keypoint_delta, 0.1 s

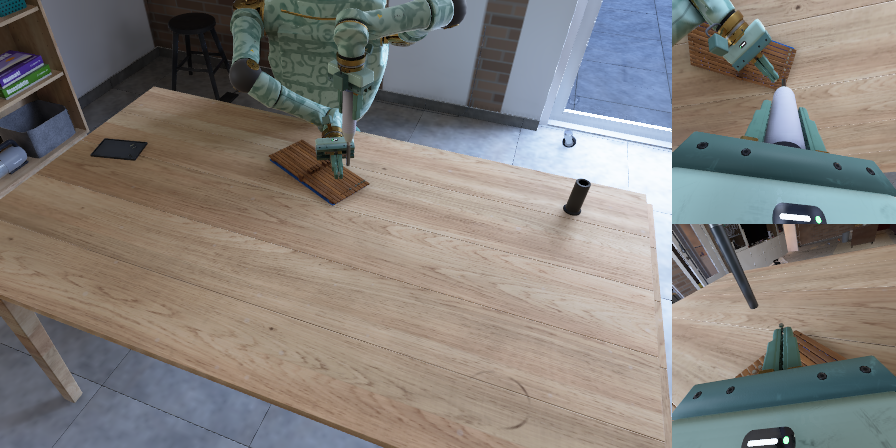R 12 886 1163, 11 24 -97, -99 2 -10, 2. L 38 674 1145, 0 100 1, 72 0 -69, 36. Base. Camera 948, 0 68 73, 100 -1 0

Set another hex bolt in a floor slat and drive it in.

R504503494524494505534494501 L500499500492499508506499494 B500500500
